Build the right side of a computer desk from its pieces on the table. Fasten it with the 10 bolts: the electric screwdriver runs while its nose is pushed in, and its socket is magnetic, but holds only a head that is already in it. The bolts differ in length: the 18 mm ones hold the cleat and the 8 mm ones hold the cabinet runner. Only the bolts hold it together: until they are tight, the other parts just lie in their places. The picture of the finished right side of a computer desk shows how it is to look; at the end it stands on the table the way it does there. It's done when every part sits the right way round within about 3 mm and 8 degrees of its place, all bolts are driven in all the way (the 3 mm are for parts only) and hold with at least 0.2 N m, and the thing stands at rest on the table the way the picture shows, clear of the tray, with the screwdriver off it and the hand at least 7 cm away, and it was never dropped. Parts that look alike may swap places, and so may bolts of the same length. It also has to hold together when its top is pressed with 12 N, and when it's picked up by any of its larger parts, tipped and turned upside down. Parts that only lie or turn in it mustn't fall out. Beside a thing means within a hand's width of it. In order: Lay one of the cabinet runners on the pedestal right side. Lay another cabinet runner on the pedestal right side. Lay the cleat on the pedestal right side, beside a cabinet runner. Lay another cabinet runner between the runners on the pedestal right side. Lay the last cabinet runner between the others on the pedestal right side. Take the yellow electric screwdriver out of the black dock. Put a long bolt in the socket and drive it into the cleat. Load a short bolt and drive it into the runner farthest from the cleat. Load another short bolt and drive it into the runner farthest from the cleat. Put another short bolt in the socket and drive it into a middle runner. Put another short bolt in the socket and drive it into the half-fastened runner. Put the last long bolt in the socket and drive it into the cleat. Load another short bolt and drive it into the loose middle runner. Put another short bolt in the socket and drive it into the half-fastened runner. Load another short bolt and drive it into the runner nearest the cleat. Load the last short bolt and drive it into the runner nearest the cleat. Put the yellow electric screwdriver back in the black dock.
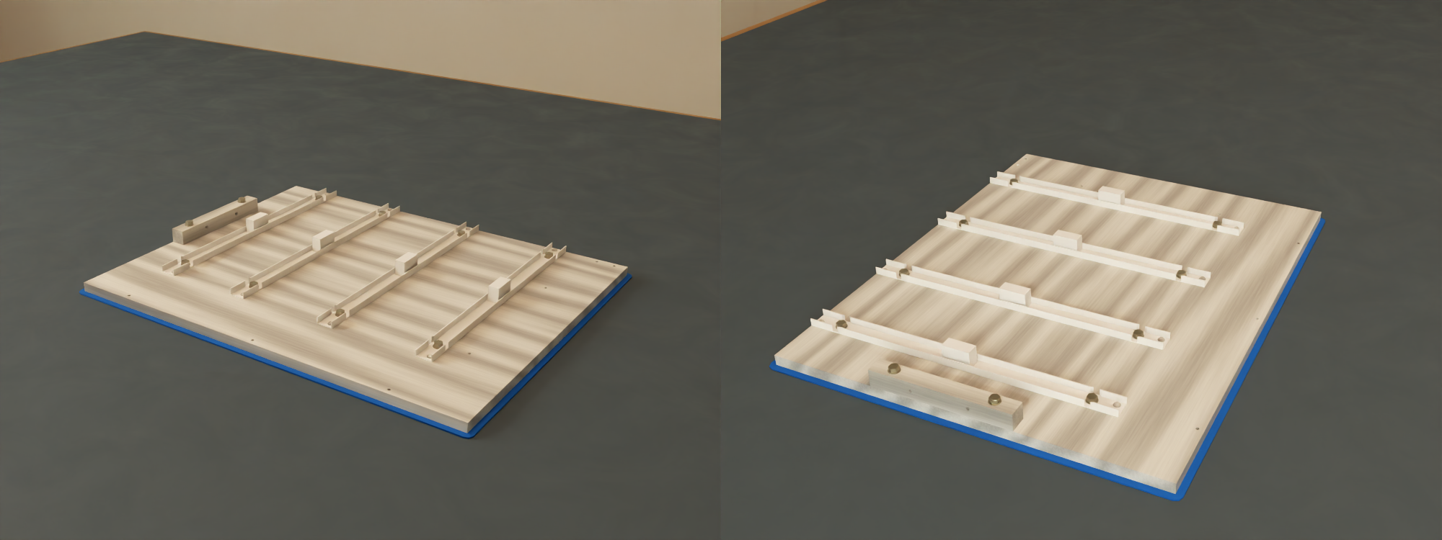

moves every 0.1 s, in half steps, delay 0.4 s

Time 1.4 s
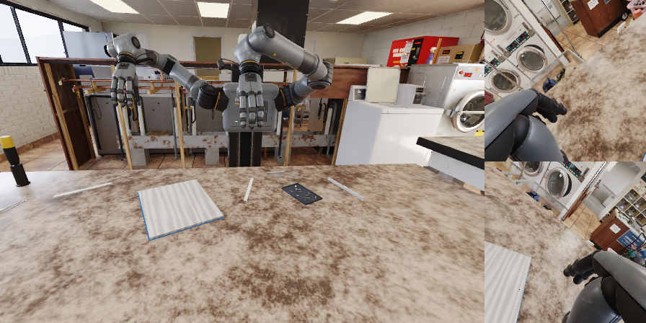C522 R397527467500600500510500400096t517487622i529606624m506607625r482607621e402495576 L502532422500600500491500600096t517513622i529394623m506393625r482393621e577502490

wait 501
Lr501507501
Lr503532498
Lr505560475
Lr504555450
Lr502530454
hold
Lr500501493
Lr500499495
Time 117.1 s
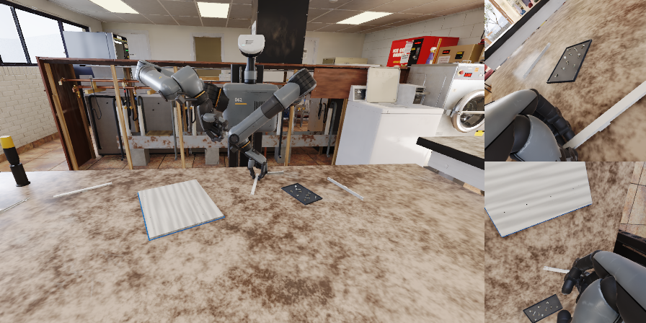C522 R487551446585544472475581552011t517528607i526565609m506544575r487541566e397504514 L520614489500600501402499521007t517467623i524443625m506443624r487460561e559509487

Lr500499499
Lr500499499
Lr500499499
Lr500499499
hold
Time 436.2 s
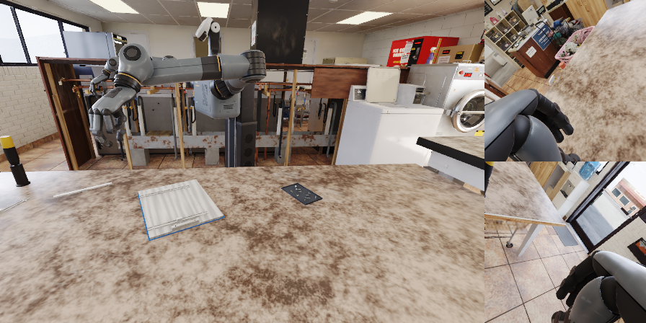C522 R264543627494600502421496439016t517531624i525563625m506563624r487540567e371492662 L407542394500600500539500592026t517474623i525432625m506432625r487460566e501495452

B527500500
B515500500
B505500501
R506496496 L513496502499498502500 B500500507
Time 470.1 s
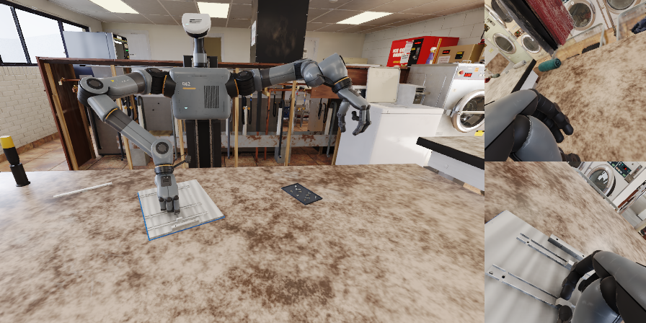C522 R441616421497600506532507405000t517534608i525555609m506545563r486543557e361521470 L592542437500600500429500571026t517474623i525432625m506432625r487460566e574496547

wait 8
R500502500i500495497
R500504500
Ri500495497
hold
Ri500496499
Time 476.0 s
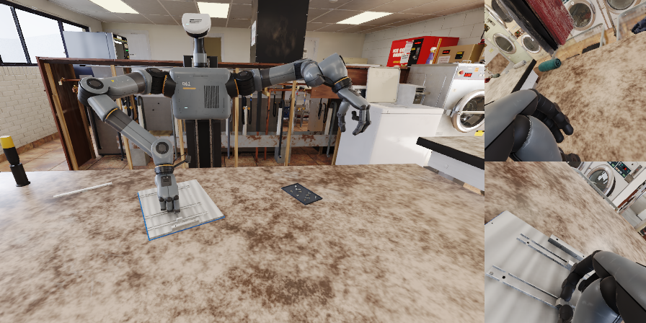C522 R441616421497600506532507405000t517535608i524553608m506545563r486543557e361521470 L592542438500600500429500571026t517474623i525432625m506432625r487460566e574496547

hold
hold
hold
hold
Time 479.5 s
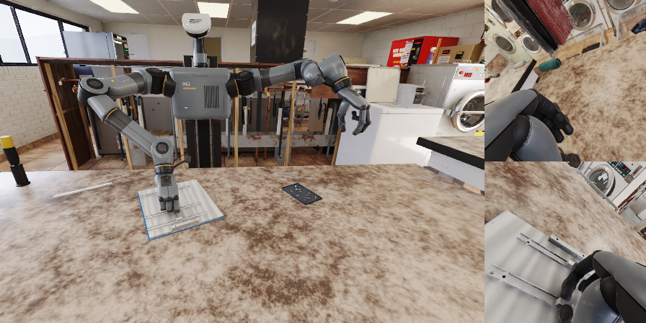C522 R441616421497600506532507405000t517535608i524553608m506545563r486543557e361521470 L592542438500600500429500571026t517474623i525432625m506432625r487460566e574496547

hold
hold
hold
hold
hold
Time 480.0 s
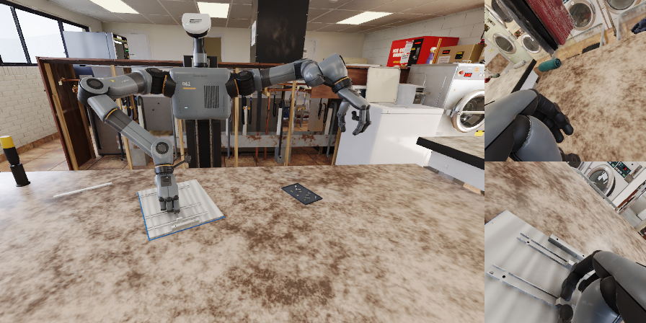C522 R441616421497600506532507405000t517535608i524553608m506545563r486543557e361521470 L592542438500600500429500571026t517474623i525432625m506432625r487460566e574496547

hold
hold
hold
hold
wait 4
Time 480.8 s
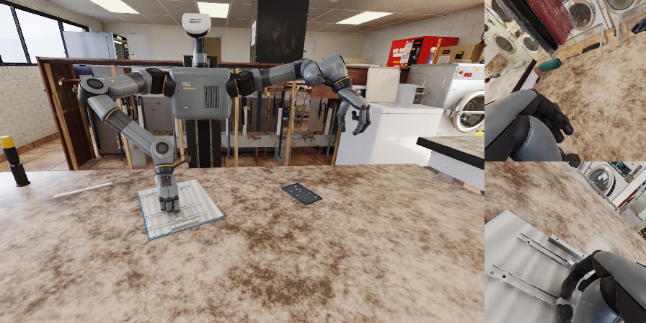C522 R441616421497600506532507405000t517535608i524553608m506545563r486543557e361521470 L592542438500600500429500571026t517474623i525432625m506432625r487460566e574496547

hold
hold
hold
hold
hold
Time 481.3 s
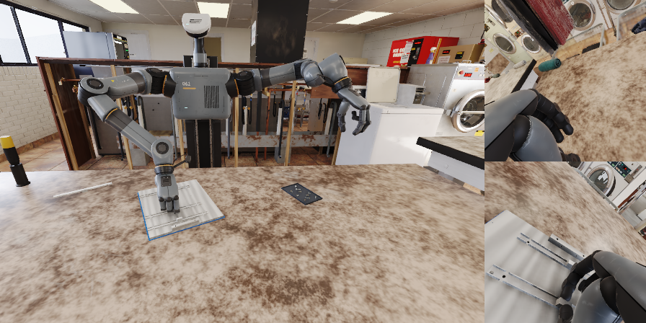C522 R441616421497600506532507405000t517535608i524553608m506545563r486543557e361521470 L592542438500600500429500571026t517474623i525432625m506432625r487460566e574496547

hold
hold
hold
hold
hold
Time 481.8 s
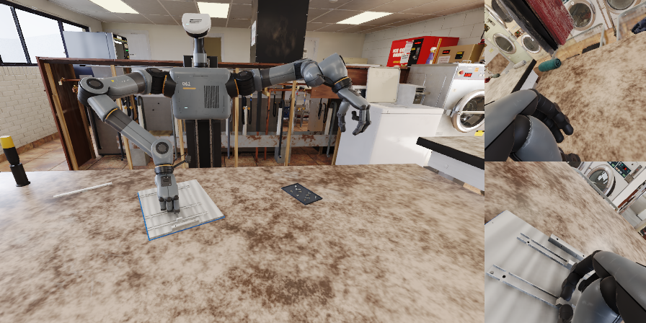C522 R441616421497600506532507405000t517535608i524553608m506545563r486543557e361521470 L592542438500600500429500571026t517474623i525432625m506432625r487460566e574496547

hold
hold
hold
hold
hold
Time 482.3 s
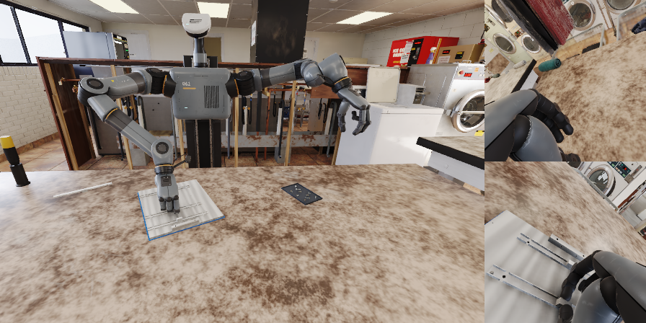C522 R441616421497600506532507405000t517535608i524553608m506545563r486543557e361521470 L592542438500600500429500571026t517474623i525432625m506432625r487460566e574496547

hold
hold
hold
hold
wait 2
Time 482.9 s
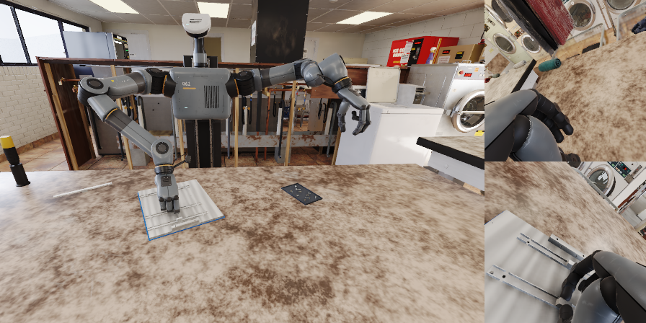C522 R441616421497600506532507405000t517535608i524553608m506545563r486543557e361521470 L592542438500600500429500571026t517474623i525432625m506432625r487460566e574496547

hold
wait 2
Rt501504498i500499499m500500502r500499501
Rt500501500i500501500m500499503r500499503
Rt500498500i500503501m500499505r500499504
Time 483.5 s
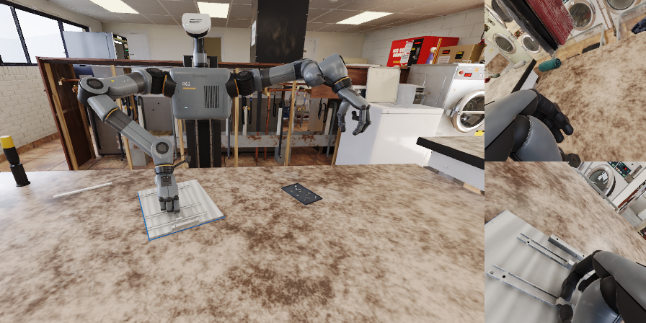C522 R441616421497600506532507405000t517535608i524553608m506545563r486543557e361521470 L592542438500600500429500571026t517474623i525432625m506432625r487460566e574496547

Rt500496500i500505501m500499505r500499504
R500504500r500499503
Rt500499500m500500503r500499503
Rt500498500i500505501
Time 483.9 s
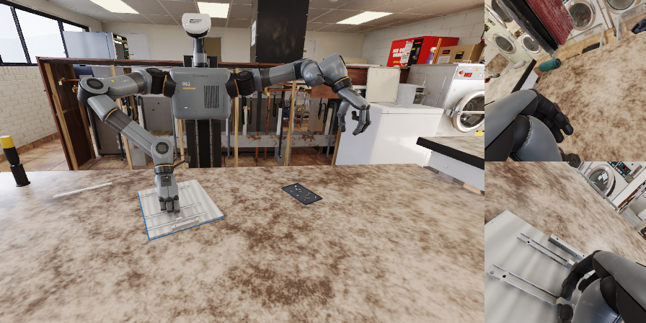C522 R441616421497600506532507405000t517535608i525554607m506544566r487542559e361522470 L592542438500600500429500571026t517474623i525432625m506432625r487460566e574496547

Rt500496500i501509501m500500503r500500503
R501496498t500495500i501510501m500500503r500500503
R501490498i501509502m500500503
R501484498t500499500
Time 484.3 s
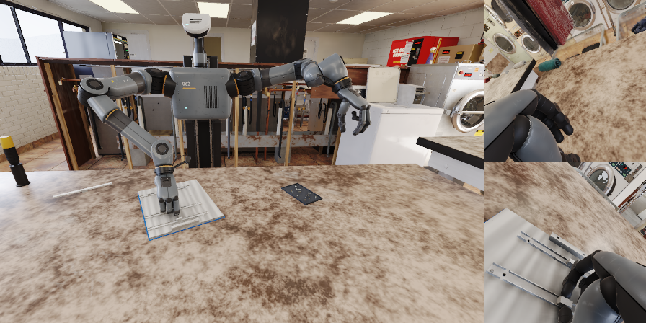C522 R440617421497600506532507405003t517532607i525558608m506544571r487540563e361522470 L592542437500600500429500571026t517474623i525432625m506432625r487460566e574496547

R501472498i500499500
R501462498i500497500e496472500
R503454499i500497500
R503454499i500498500
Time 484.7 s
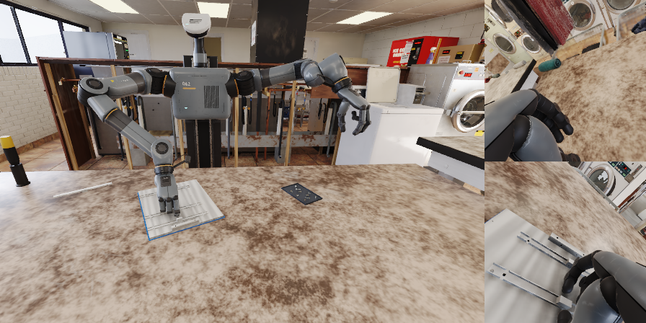C522 R440616421497600506532507405012t517527607i526568609m506544574r487540566e360521470 L592542437500600500429500571026t517474623i525432625m506432625r487460566e574496547

R500458500
R499470502
R497486501
R500496500
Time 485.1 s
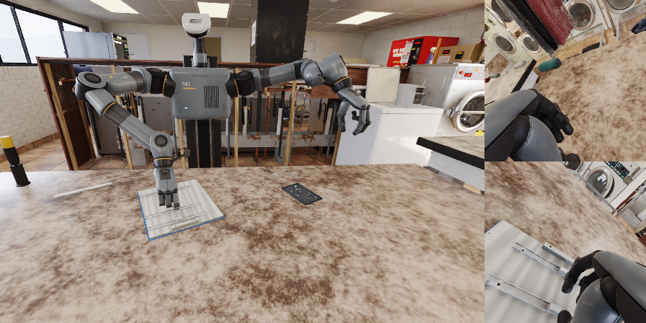C522 R441609421497600506532507405011t517527607i526566609m506544575r487540566e359516471 L592542437500600500429500571026t517474623i525432625m506432625r487460566e574496547

hold
R500500500
hold
hold
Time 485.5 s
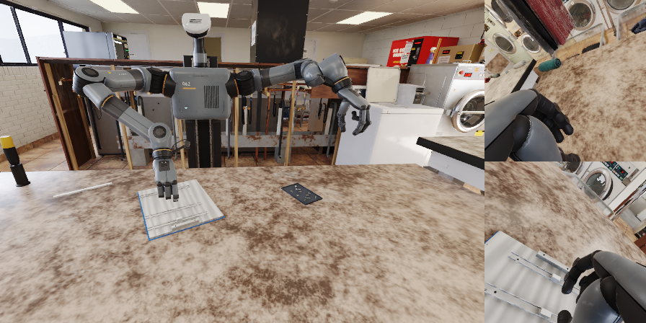C522 R441602421497600506532507405011t517528607i526565609m506544575r487540566e358512471 L592542437500600500429500571026t517474623i525432625m506432625r487460566e574496547

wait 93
Rt500499502i500502503m500500502
Rt500491510i501512512m500502516
Rt500478516i502527516m500515536
Rt500467512i503531510m500546544
Rt500471504i502524502m500559531
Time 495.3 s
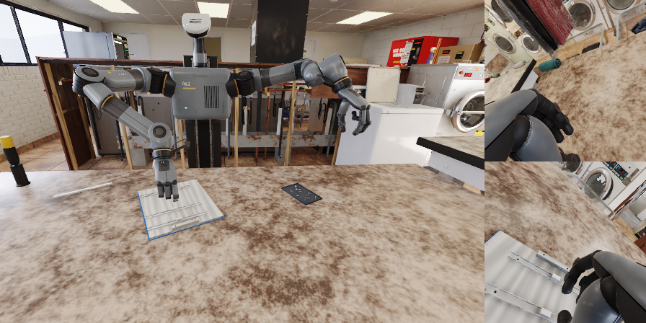C522 R441602421497600506532507405011t517528607i526565609m506544575r487540566e358512471 L592542437500600500429500571026t517474623i525432625m506432625r487460566e574496547

Rm500541512
Rt500492498i501506498m500523500
hold
Rm500505500
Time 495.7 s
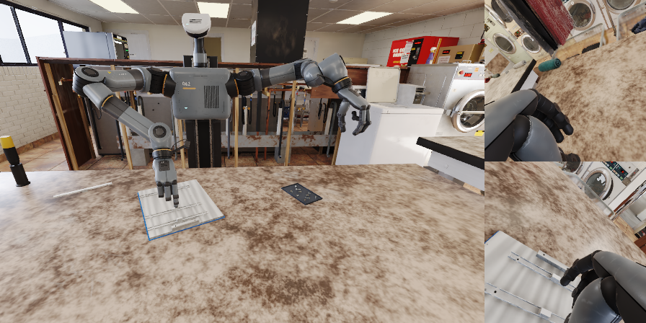C522 R441602421497600506532507405068t517500624i528597625m506573620r487540566e358512471 L592542437500600500429500571026t517474623i525432625m506432625r487460566e574496547

hold
hold
hold
hold
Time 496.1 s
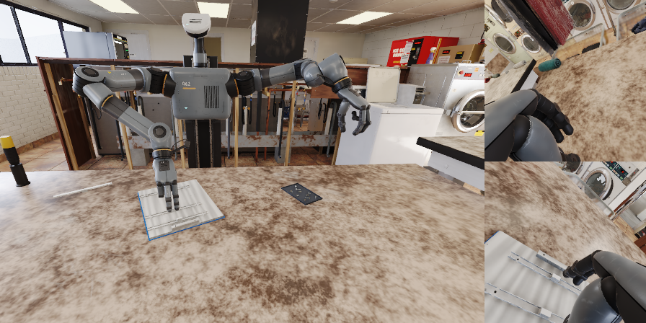C522 R441602421497600506532507405096t516488622i529603625m506607624r487540566e358512471 L592542437500600500429500571026t517474623i525432625m506432625r487460566e574496547

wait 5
R501498498
R504494495496494498500
R512488493492486494500
R517482488488478492500
R520476485485472490500
R523468485480464490500
R527460486473456491500
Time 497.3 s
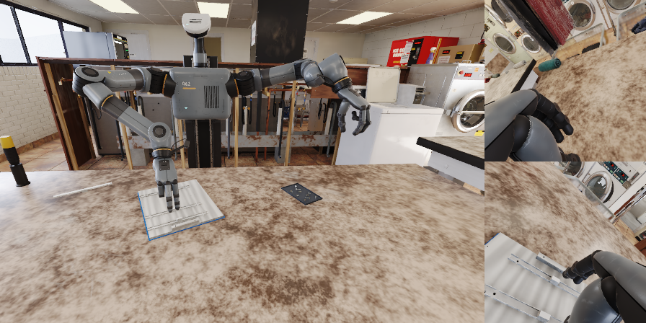C522 R442601420499600503537503407096t516488622i529602625m506607625r487540566e357512472 L592542437500600500429500571026t517474623i525432625m506432625r487460566e574496547

R527456491469448491500
R522452495463442493500
R516452503459436498500
R508456515454430502500
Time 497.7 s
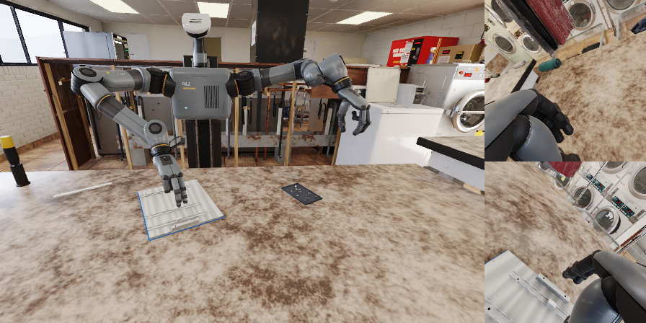C522 R447595416505599491557490418096t516488621i529602625m506607625r487540566e355513473 L592542437500600500429500571026t517474623i525432625m506432625r487460566e574496547

R500462527450424507500
R491472538447422512500
R476486549447418519500
R461502557448416526500e471502533
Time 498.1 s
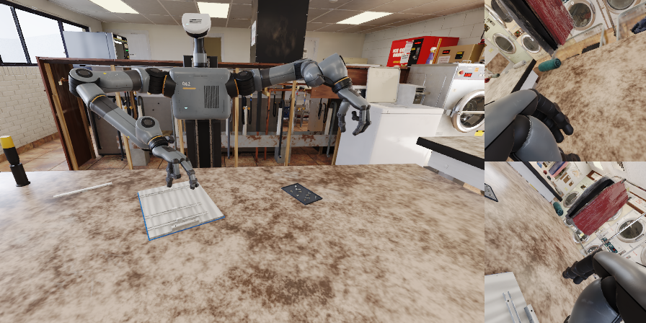C522 R452583416519591464588468466096t516488622i529602625m506607625r487540566e348514479 L592542437500600500429500571026t517474623i525432625m506432625r487460566e574496547

R443520561450414529500 Le500500500
R424536565456414536500e473498533
R407544564460414541500e474500534
R387560563469418545500e477500533 Le500498500
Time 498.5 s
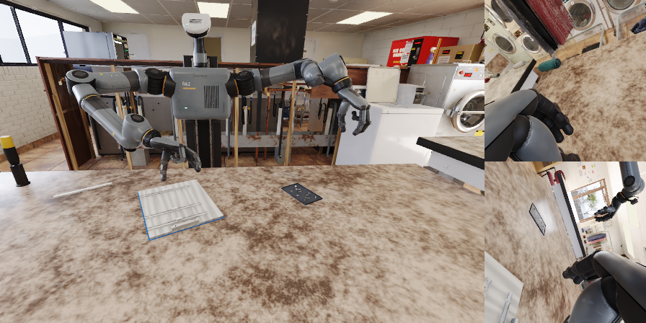C522 R447579425536576446592482536096t516488622i529602625m506607625r487540566e341515486 L592542437500600500429500571026t517474623i525432625m506432625r487460566e574497547

R373556556477420547500e480492532
R358554554486424551500e482488529 Le500494500
R349544549494430553500e484492528
R344532542501436552500
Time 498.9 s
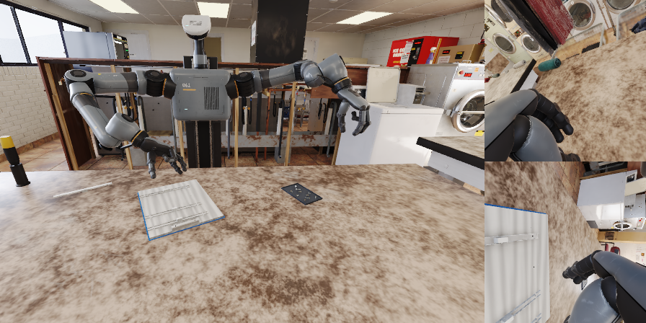C522 R428588439549572451550523583096t516488622i529602625m506607625r487540566e335515494 L592542437500600500429500571026t517474623i525432625m506432625r487460566e574497547

R347524539509444551500e490492522
R355508534512454548500
R367498531517462544500e491494518
R383490526518468540500
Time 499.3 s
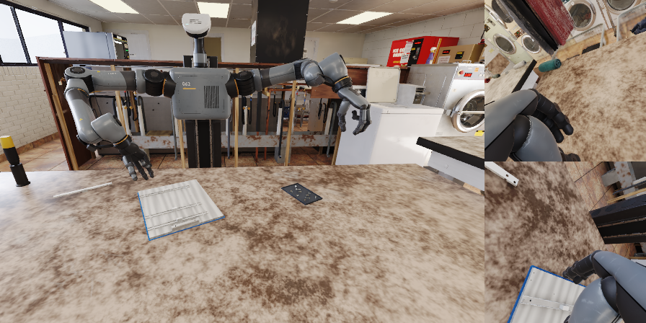C522 R396598450541586471489537592096t516488621i529602625m506607625r487540566e331511501 L592542437500600500429500571026t517474623i525432625m506432625r487460566e574496547

R399486524517476535500
R420484519515482529500e497496512
R442484514512488521500
R462488510508492515500
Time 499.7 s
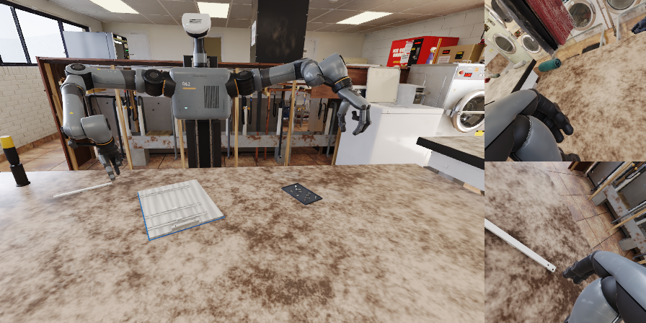C522 R365599458517598490451517586096t516488621i529602625m506607625r487540566e329509505 L592542437500600500429500571026t517474623i525432625m506432625r487460566e574495547

R479492506505496509500
hold
hold
hold
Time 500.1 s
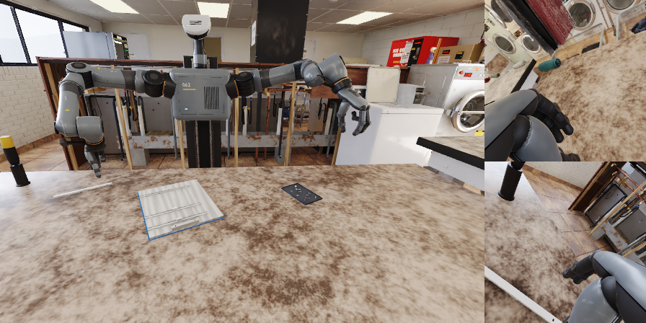C522 R352596461502600499441503581096t516488621i529602625m506607625r487540566e328508508 L592542437500600500429500571026t517474623i525432625m506432625r487460566e574497547

hold
hold
hold
hold
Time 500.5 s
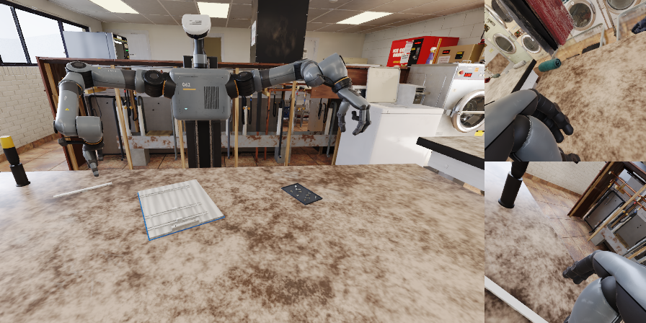C522 R350596461500600500441500580096t516488621i529603625m506607625r487540566e328508508 L592542437500600500429500571026t517474623i525432625m506432625r487460566e574497547

Rt500511502i500498500m500496500
Rt500517502i499493500m500490500
Rt500518502i499490500m500489500
Rt500514501i499492499m500489500
Rt500512500i499492499m500489500
Rt500511500i499490500m500488500
Rt500512500i499489500m500488500
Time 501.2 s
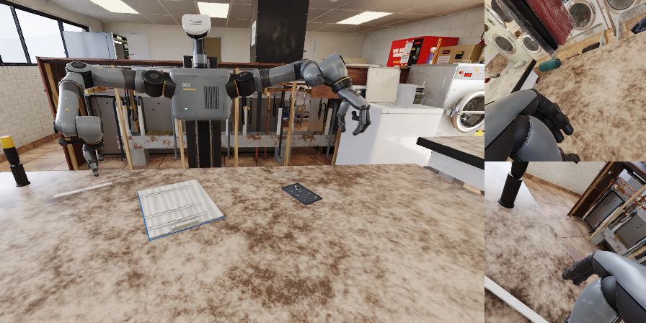C522 R350596461500600500441500580082t517500623i528596626m506600625r487540566e328508508 L592542437500600500429500571026t517474623i525432625m506432625r487460566e574497547

Rt500510500i499489500m500488500
Rt500508500i499489500m500488500
Rt500502500i499489500m500488500
Rt500503500i499494500m500494500
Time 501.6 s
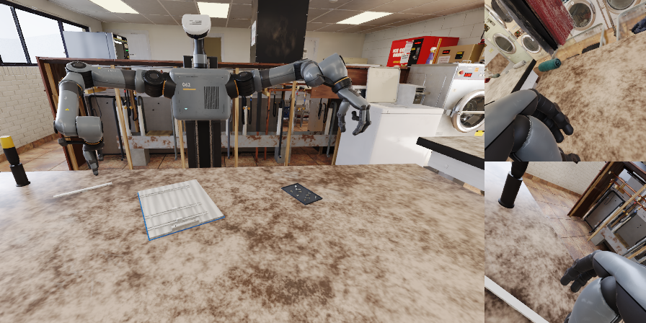C522 R350596461500600500441500580053t517515624i527584625m506586625r487540566e328508508 L592542437500600500429500571026t517474623i525432625m506432625r487460566e574497547

Rt500501499m500499499
Rt501508498i500496499m500497499r500500499
Rt500501500i500499500m500498500r500500501
R497500501r500500501
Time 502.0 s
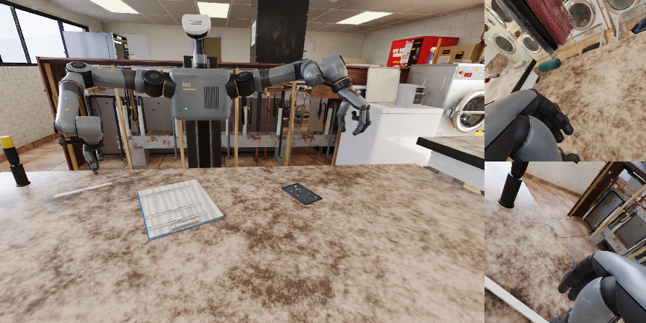C522 R350596461500600500441500580030t517524624i526570625m506571625r487540566e328508508 L592542437500600500429500571026t517474623i525432625m506432625r487460566e574497547

R497502501i500501500
R499502502
R502504501
R502506501
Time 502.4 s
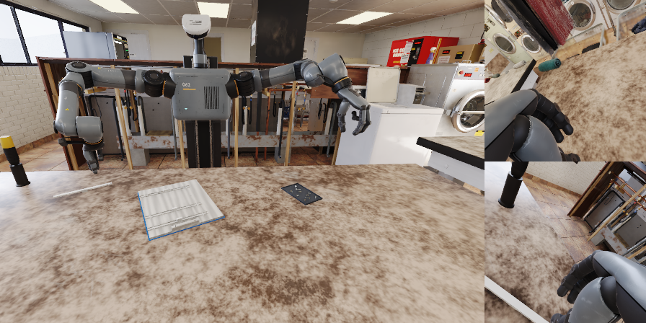C522 R350596461500600500441500580024t517527623i525567625m506568624r487540566e328507508 L592542437500600500429500571026t517474623i525432625m506432625r487460566e574497547

R500510500
R500518500
R502534501
R501544503
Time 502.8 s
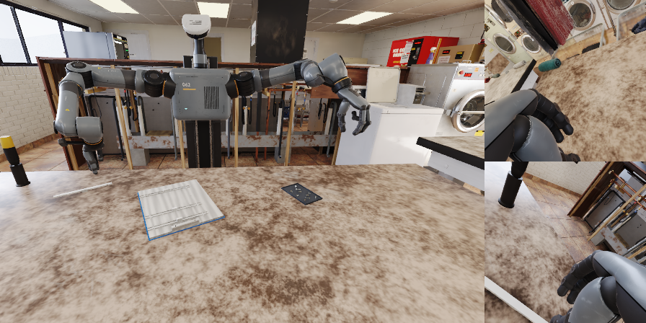C522 R350596461500600500441500580026t517526624i525568625m506568625r487540567e328508507 L592542437500600500429500571026t517474623i525432625m506432625r487460566e574497547

R500538500
R500528500
hold
R502502501500500500500
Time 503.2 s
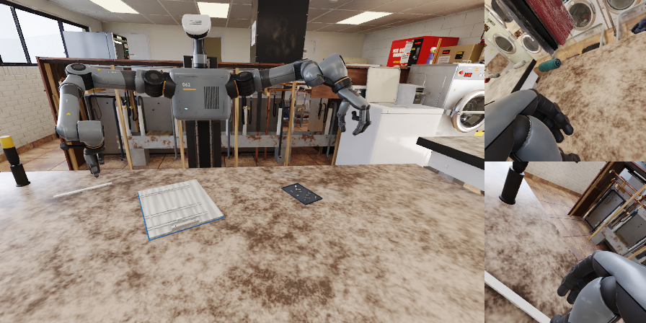C522 R350602462500600500441500580026t517526624i525568625m506568625r487540567e328511506 L592542437500600500429500571026t517474623i525432625m506432625r487460566e574497547

hold
hold
R500500500
hold
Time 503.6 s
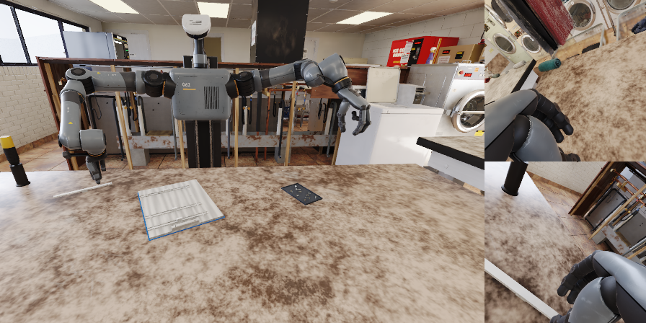C522 R350607462500600500441500580026t517526624i525568625m506568625r487540567e329514505 L592542437500600500429500571026t517474623i525432625m506432625r487460566e574497547

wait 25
R500506500
R501516503
R500524504
R499526502
R499522502
R499518502
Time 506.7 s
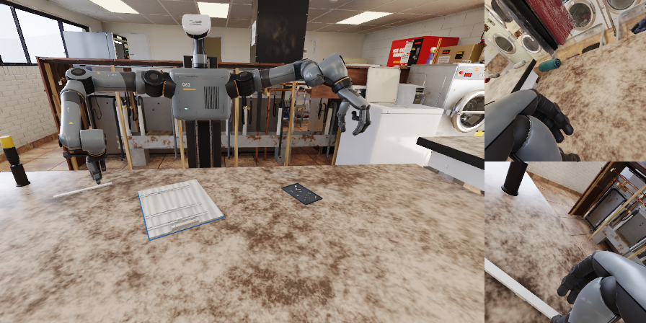C522 R350608462500600500441500580026t517526624i525568625m506568625r487540567e329514504 L592542437500600500429500571026t517474623i525432625m506432625r487460566e574497547

R500512500
hold
hold
hold
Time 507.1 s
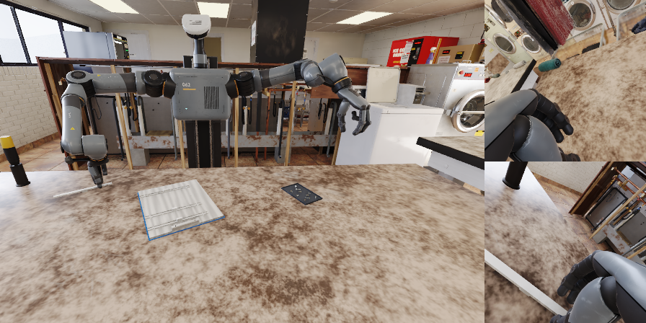C522 R350613462500600500441500580026t517526624i525568625m506568625r487540567e329517503 L592542437500600500429500571026t517474623i525432625m506432625r487460566e574497547

hold
Rt500504500i500498500m500497500
Rt500506500i500496500m500495500
Rt500506500i500496500m500495500
Rt500505500i500495500m500495500
Rt500505500i500495500m500495500
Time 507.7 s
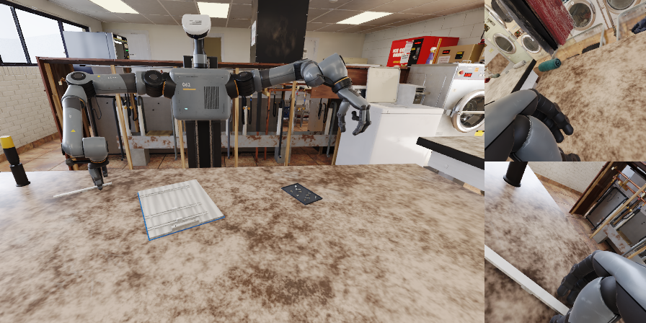C522 R350614462500600500441500580026t517526624i525568625m506568625r487540567e330517503 L592542437500600500429500571026t517474623i525432625m506432625r487460566e574497547

Rt500505500i500495500m500495500
Rt500503500i500495500m500494500
Rt500502499i500499500m500499499
Rt501508497i500498499m500497498r500500499
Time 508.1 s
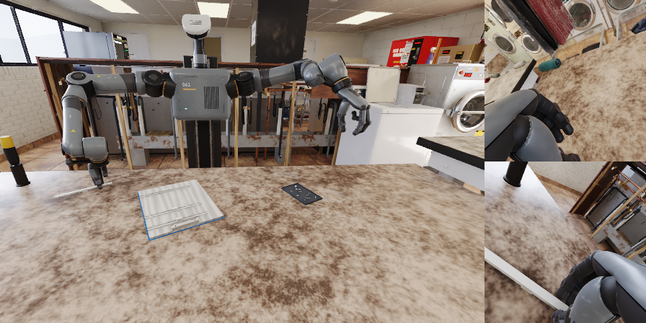C522 R350614462500600500441500580013t517533624i525563625m506562625r487540567e330517503 L592542437500600500429500571026t517474623i525432625m506432625r487460566e574497547

Rt501513496i500496498m500496497r500500497
Rt501515495i500494498m500493497
Rr500500497
Rr500500497
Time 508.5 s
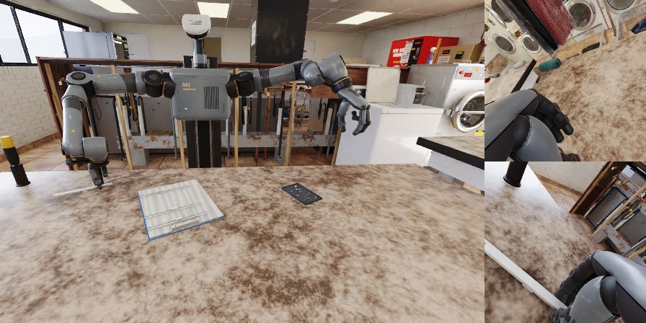C522 R350614462500600500441500580009t517534624i525560625m506559625r487540567e330517503 L592542437500600500429500571026t517474623i525432625m506432625r487460566e574497547

Rt502513496r500500497
Ri499493498r500500497
Rr500500497
hold
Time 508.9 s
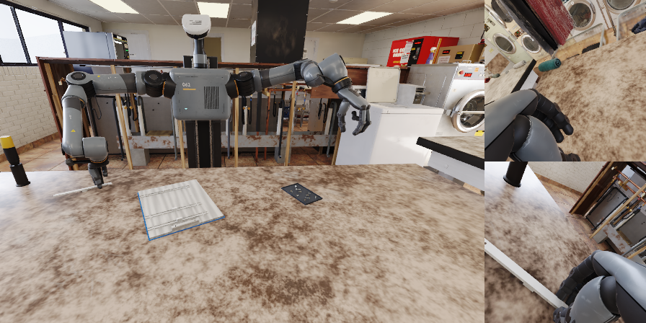C522 R350614462500600500441500580007t517536623i525560625m506559625r487540563e330517503 L592542437500600500429500571026t517474623i525432625m506432625r487460566e574497547

Rr500501498
Rr500501498
hold
Rr500501499
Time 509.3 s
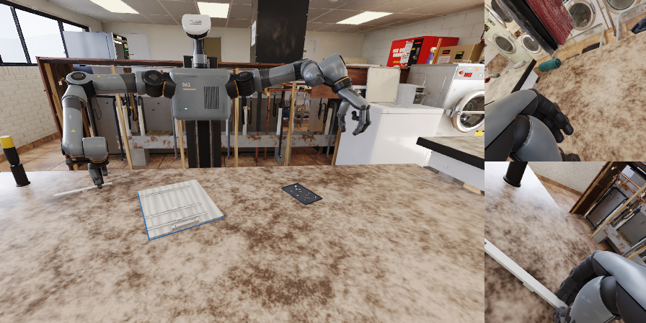C522 R350614462500600500441500580007t517536623i525560625m506559625r487541558e330517503 L592542437500600500429500571026t517474623i525432625m506432625r487460566e574497547

hold
Rr500501499
hold
hold
hold
hold
hold
hold
hold
hold
hold
hold
Rt501512496
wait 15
Ri499493497
hold
hold
hold
hold
hold
